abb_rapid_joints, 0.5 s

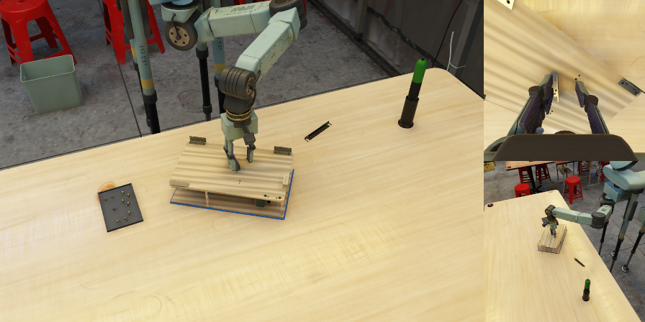R joints -53 107 89 102 73 87 -49, 725 8 848, 0 0 -100, -1 100 0, 40. Torso joints 576. Base. Camera 1618 -281 1713, -70 23 -68, 34 94 -3
MoveAbsJ [-53.3,107.2,89.3,101.9,73.2,87.0,-49.1], vmax, fine, tool0;
g_MoveTo 40.3;
Set_torso [576.3];
Set_base [0.0,0.0,0.0];

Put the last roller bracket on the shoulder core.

MoveAbsJ [-52.3,107.7,88.9,101.8,72.6,87.3,-50.1], vmax, fine, tool0;
